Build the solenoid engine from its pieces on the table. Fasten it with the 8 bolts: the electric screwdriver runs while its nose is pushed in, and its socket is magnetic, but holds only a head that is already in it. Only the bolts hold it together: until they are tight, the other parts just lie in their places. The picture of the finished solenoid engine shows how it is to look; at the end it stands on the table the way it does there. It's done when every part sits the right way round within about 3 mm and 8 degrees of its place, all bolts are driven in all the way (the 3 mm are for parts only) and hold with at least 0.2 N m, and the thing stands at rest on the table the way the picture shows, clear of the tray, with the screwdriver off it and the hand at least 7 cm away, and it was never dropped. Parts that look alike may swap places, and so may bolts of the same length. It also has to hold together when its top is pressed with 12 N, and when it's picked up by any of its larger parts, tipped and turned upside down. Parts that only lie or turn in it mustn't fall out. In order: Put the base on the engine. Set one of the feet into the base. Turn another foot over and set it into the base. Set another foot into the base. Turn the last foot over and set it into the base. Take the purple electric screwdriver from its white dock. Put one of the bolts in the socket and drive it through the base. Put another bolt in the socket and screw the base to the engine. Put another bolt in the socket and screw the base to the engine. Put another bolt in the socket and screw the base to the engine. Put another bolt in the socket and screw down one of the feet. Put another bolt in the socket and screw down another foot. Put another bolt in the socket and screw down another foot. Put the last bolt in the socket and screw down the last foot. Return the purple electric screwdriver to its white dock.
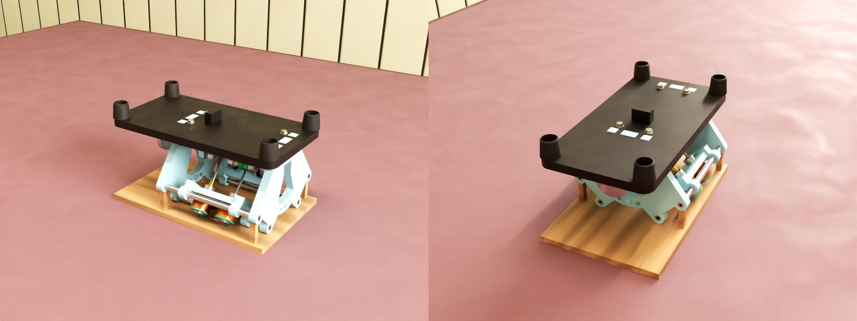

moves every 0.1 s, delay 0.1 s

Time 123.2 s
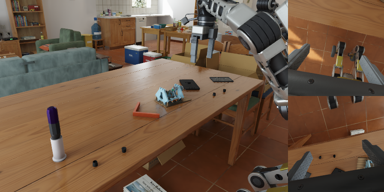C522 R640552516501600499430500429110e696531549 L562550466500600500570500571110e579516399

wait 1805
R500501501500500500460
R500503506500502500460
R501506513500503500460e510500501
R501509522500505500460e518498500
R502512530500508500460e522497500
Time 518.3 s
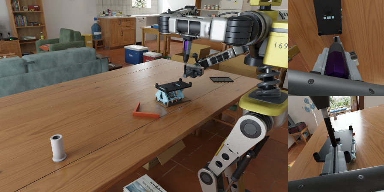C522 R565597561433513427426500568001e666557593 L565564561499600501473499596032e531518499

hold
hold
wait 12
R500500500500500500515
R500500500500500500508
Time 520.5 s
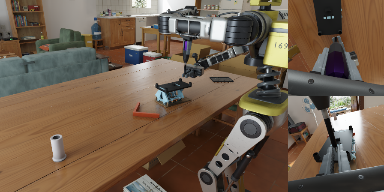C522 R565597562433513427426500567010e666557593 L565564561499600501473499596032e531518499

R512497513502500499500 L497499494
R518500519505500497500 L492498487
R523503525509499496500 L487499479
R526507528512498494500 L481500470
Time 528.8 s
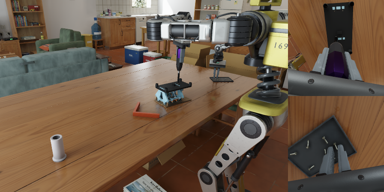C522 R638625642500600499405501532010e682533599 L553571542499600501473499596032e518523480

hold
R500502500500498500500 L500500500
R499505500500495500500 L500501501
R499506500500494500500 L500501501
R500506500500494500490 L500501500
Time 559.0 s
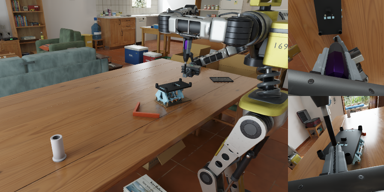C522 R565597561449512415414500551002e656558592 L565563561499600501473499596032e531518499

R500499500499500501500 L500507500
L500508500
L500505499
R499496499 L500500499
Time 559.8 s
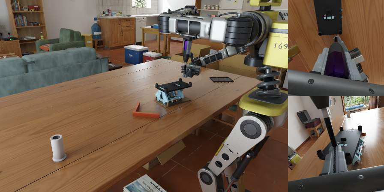C522 R565597561449511414414500551002e656558592 L565563561499600501473499596032e531518499

hold
hold
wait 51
R500500500500500500514
R500500500500500500508
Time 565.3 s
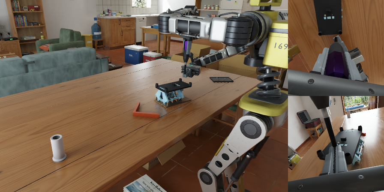C522 R565597561449511415414500551002e656558592 L565563561499600501473499596032e531518499

hold
hold
hold
R501500501
R503499503
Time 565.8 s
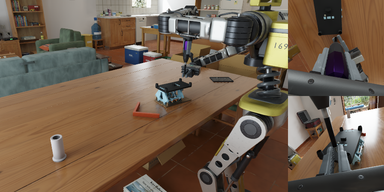C522 R565597561449511414414500551010e656558592 L565564561499600501473499596032e531518499

R505498508 L499499499
R509498514502500499500 L496499496
R515499520505499499500 L489499490
R521502523509499498500 L481499484
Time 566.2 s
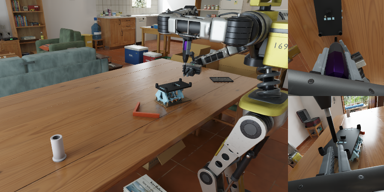C522 R568596566450514415414500551010e657557593 L564564560499600501473499596032e530518498

R525506526513499497500 L474500479
R527509526515498496500e518480509 L473503478
R528510527517498496500 L477506481
R529511528517498496500 L484509487
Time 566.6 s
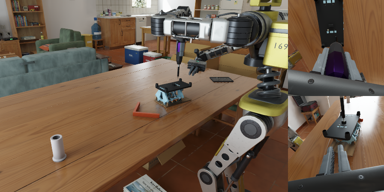C522 R579599577453533418413494548010e665550596 L553565551499600501473499596032e522519488

R530511528517498495500 L492511493
R530511528517497495500 L497510497
R529510528517497495500 L499507499
R529511529517496495500 L500504500
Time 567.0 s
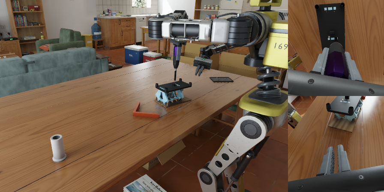C522 R592603589458556428410488543010e673543598 L549569548499600501473499596032e520522484

R530511529517496495500 L500502500
R530510529517496494500e513485501
R530509529517496494500
R530509529517496494500
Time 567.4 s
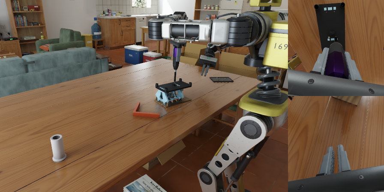C522 R605608602467576443407486534010e679537599 L549571548499600501473499596032e520523483

R530510529516496494500
R530509529516495494500
R530509530516495493500
R530509530516495493500
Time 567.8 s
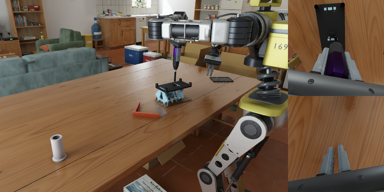C522 R618612614478590462404487524010e684534598 L549571548499600501473499596032e520523483

R530509530516495492500
R530508529516495492500
R529508529515495492500
R527509527514495493500
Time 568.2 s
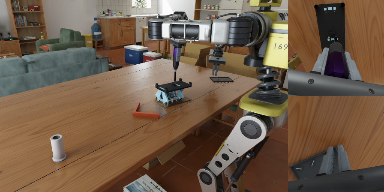C522 R631616627491598483401494514010e688532597 L549571548499600501473499596032e520523483

R522511522511496494500e502497499
R516513515508497496500
R508514508505499498500
R504514503502500499500
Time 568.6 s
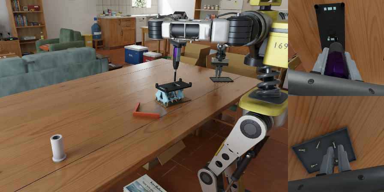C522 R640621636500600498400500508010e689531597 L549571548499600501473499596032e520522483

R501510501 L500499500
R500506500
hold
hold
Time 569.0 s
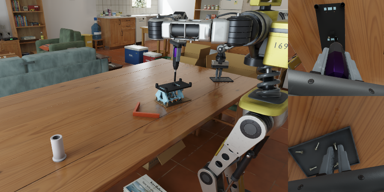C522 R640625636500600499400500509010e688533597 L549571548499600501473499596032e520522483

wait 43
R500501500
R500504500 L500500500
R500506500500499500500 L500501500
R500506500 L500501500
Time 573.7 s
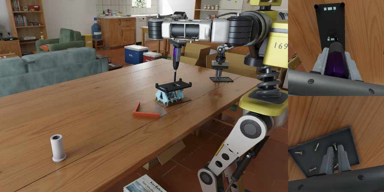C522 R641626636500600499400500509010e688533597 L549571548499600501473499596032e520523483

R500505500500499500490 L500501500
L500500501
L500500501
L500500500
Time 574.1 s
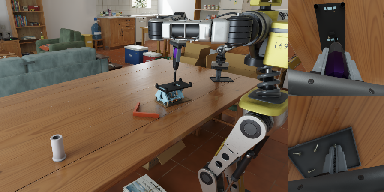C522 R641627636500600499400500507002e687534597 L549572549499600501473499596032e520523484

hold
L501499500
hold
L500500500
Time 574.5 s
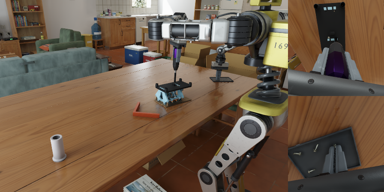C522 R641627636500600499400500507002e687534597 L549572549499600501473499596032e520523483

hold
L500500500
hold
R500502500500500500500
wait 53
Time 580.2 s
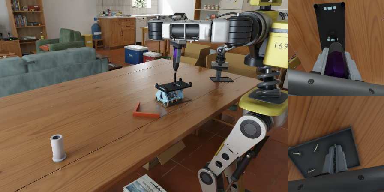C522 R641627636500600499400500508002e687534597 L549572548499600501473499596032e520523483

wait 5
R500499500 L500500501
R500496499 L500502500
R497491496499501500500 L500504500
R492486491497501501500 L500505499
R484484483494501502500 L500505500
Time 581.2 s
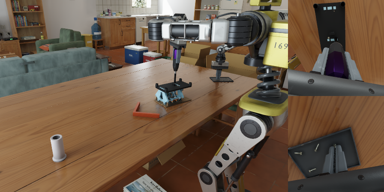C522 R640625636500600498400500508002e688533597 L549573549499600501473499596032e520524483

R476485475491502503500 L500506500
R469487468488503503500 L500507500
R464488462486503504500
R462488460485503504500
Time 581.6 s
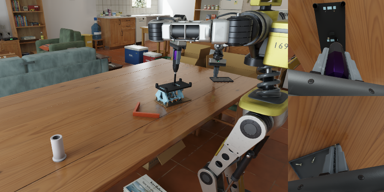C522 R630619625496599486401498511002e687532597 L549574549498600501473499596032e520524483

R464489460485503504500e485502505
R463490460485503504500
R463489461486503504500
R463488460485503503500 L500504500
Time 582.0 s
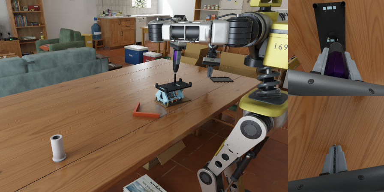C522 R614614608489593465402495517002e680534599 L549575549498600501473499596032e520525483

R463488460485503503500
R463488461485503503500
R463488461485503503500
R462488461485503503500e477508500
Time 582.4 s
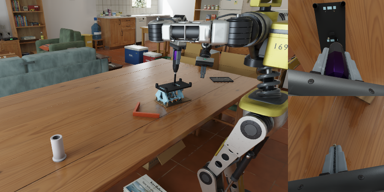C522 R598609590483582446403495522002e672537600 L549575549499600501473499596032e520525483

R463487460486503503500
R463486461486503503500 L500505500
R463487461485502503500
R463487462485502503500
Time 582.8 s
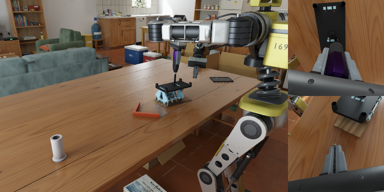C522 R581603573477568430404496527002e661542600 L549575549498600501473499596032e520525483

R464487462485502502500
R467490464487502502500
R471495467489502502500e477512490
R478501473492501501500
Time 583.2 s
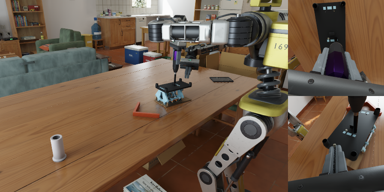C522 R566597557473551418405499530002e650549596 L549575549498600501473499596032e520525484

R485507479495501501500
R492510487 L500505500
R497509493
R499507497500500500500
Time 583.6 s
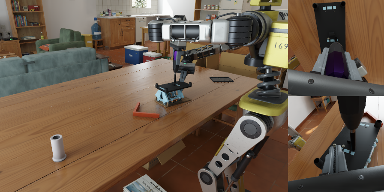C522 R559599547471543414405500532002e643553593 L549575549498600501473499596032e520525483

R499504499
R499502501
hold
R500500500 L500504500
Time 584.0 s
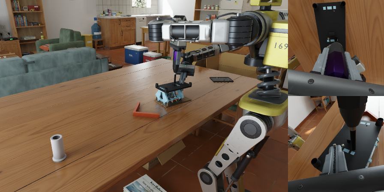C522 R558601546471543414405500532002e643554592 L549575549498600501473499596032e520525483

hold
hold
L500504500
hold
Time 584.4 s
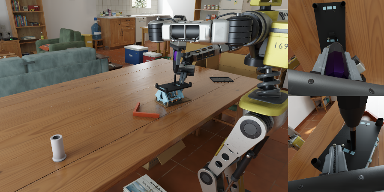C522 R558601546471543414405500532002e643554592 L549575549498600501473499596032e520525483

hold
L500504500
hold
hold
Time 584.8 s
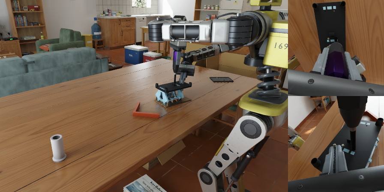C522 R558601546471543414405500532002e643554592 L549575549498600501473499596032e520525483

L500504500
hold
hold
L500504500
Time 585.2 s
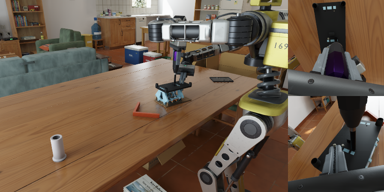C522 R558601546471543414405500532002e643554592 L549575549498600501473499596032e520525483

hold
hold
L500504500
hold
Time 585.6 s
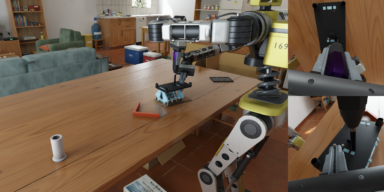C522 R558601546471543414405500532002e643554592 L549576549498600501473499596032e520525483

L500504500
hold
hold
hold
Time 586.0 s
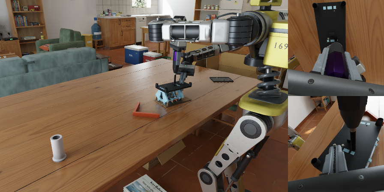C522 R558601546471543414405500532002e643554592 L549576549498600501472499596032e520525483

hold
hold
hold
hold
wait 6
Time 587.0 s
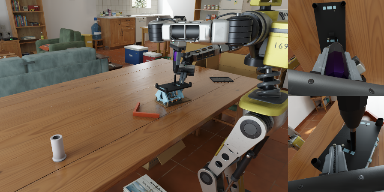C522 R558601546471543414405500532002e643554592 L549576549498600501473499596032e520525483

hold
hold
hold
hold
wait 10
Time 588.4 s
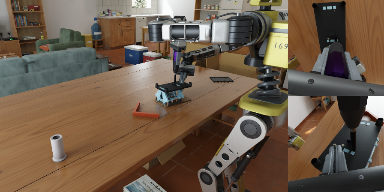C522 R558601546471543414405500532002e643554592 L549576549498600501473499596032e520525483

hold
hold
hold
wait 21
R500502500
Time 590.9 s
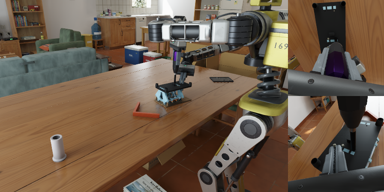C522 R558601546471543414405500532002e643554592 L549576549498600501473499596032e520525483

R500503500
R500505500
R499505501
R499505501 L500501500
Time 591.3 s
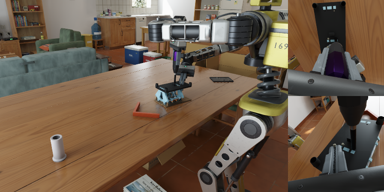C522 R558603546471543414405500532002e642555591 L549576549498600501473499596032e520525483

R500504501 L500499500
L500496500
L500493499
L500488500
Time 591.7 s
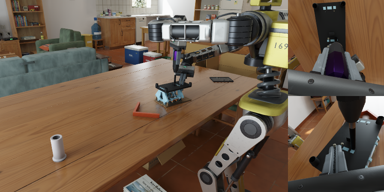C522 R558603546471542414405500531002e642555591 L549575549498600501473499596032e520525483

L499486500
L499488501
L500488500
L500487500
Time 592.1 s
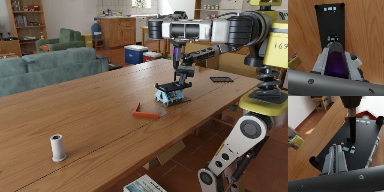C522 R558603546471542414405500532002e642555591 L549570548499600501473499596032e520522483

L500487500
L500487500
L500488501
R501502501 L500488501
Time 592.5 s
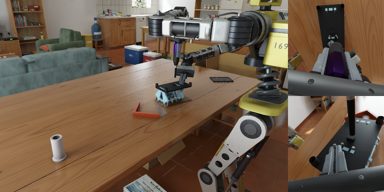C522 R558603546471542414405500532002e642555591 L549564548499600501473499596032e520520484

R502498503499500500500 L502488502
R504493509496500501500 L507489506
R506487513492500502500 L515490512
R509487519489500504500 L524492519
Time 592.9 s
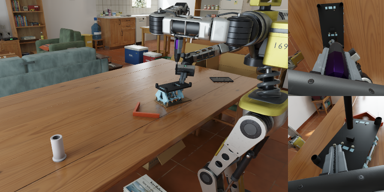C522 R559601549471538412405500532002e643555591 L551560550499600501472499596032e521517485

R510490522486500505500 L530495523
R510494522486500505500 L528498522
R508497518488500504500 L521500517
R505498513492500502500 L512502509
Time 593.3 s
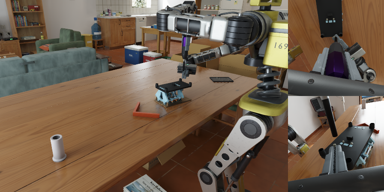C522 R564597558469519407405500532002e645558590 L563558559499600500473499596032e529515496

R503499508495500501500 L504504503
L500504500
L500503500
hold
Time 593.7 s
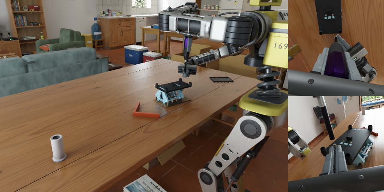C522 R565597561468512406405500532002e644560589 L565560561499600501473499596032e531516499

hold
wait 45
L500501500
L499504500
R500499500 L499506500
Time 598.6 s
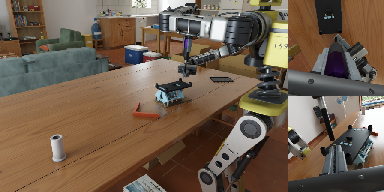C522 R565597561468512406405500532002e644560589 L565561561499600501473499596032e531516499

L499505500
L500505500
L500507500
L500508500
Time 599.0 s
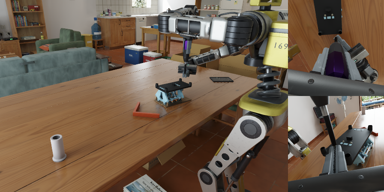C522 R565597561468513406405501532002e644560589 L565563561499600501473499596032e530518499

L500509500
R500496500498499501500 L500506500
L499501500
L499498500
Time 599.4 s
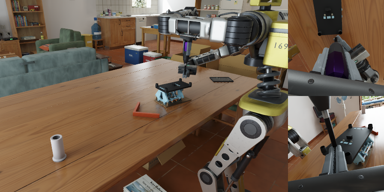C522 R565597561469512406405501532002e644560588 L565565561499600501473499596032e531519499

L500497499
L500498499
hold
hold
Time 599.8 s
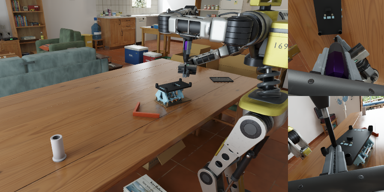C522 R565597561469512406405500531001e643560588 L565564561499600501473499596032e531518499

hold
L500500500
hold
hold
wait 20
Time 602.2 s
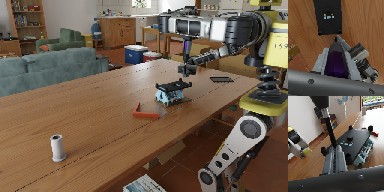C522 R565597561469511406405500531001e643560588 L565564561499600501473499596032e531518499

hold
hold
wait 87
R500500500500500500514
R500500500500500500509
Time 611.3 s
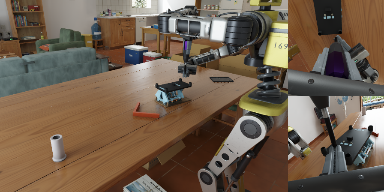C522 R565597561469511406405500531003e643560588 L565564561499600501473499596032e531518499

hold
hold
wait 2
R501500502
R503498507 L499499499
